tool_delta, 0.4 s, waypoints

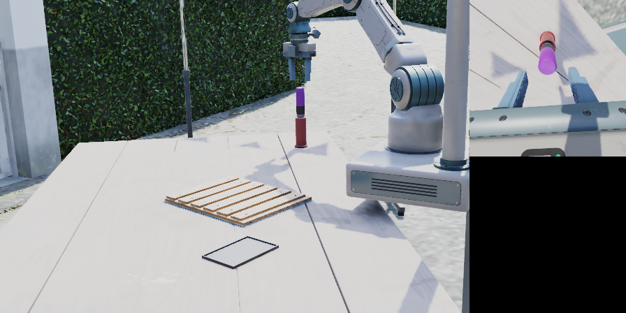R 215 324 2320, 0 100 0, 73 0 -69, 56. Base. Camera 574, -1 25 97, 100 4 0

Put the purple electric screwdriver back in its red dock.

done
